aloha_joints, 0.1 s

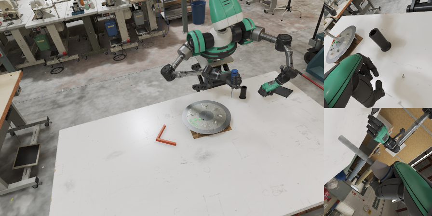R joints 55 59 -34 116 82 -28 -102, 631 -142 244, 98 17 -8, -18 98 -13, 0, tips 35 64 103, 20 37 69, 5 36 69, -9 32 64, -22 30 62. L joints 101 31 -93 65 126 -80 -85, 577 95 54, -1 0 -100, 42 91 0, 2, tips 18 -35 106, 18 -60 108, 7 -44 74, -10 -40 66, -21 -39 60. Torso joints 149. Base. Camera 1561 -770 1064, -75 12 -66, 26 96 -13
[1.769, 0.533, -1.617, 1.132, 2.205, -1.400, -1.484, 0.02, 0.018, -0.035, 0.106, 0.018, -0.060, 0.108, 0.007, -0.044, 0.074, -0.010, -0.040, 0.066, -0.021, -0.039, 0.060, 0.964, 1.024, -0.585, 2.024, 1.439, -0.493, -1.788, 0.00, 0.035, 0.064, 0.103, 0.020, 0.037, 0.069, 0.005, 0.036, 0.069, -0.009, 0.032, 0.064, -0.022, 0.030, 0.062, 0.149, 0.000, 0.000, 0.000]

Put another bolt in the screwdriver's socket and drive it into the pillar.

[1.757, 0.644, -1.622, 1.288, 2.167, -1.245, -1.293, 0.02, 0.017, -0.034, 0.107, 0.018, -0.060, 0.108, 0.007, -0.044, 0.074, -0.010, -0.040, 0.066, -0.021, -0.039, 0.060, 0.968, 1.024, -0.586, 2.025, 1.437, -0.500, -1.779, 0.00, 0.034, 0.066, 0.102, 0.021, 0.044, 0.056, 0.005, 0.043, 0.057, -0.011, 0.041, 0.054, -0.022, 0.039, 0.048, 0.149, 0.000, 0.000, 0.000]
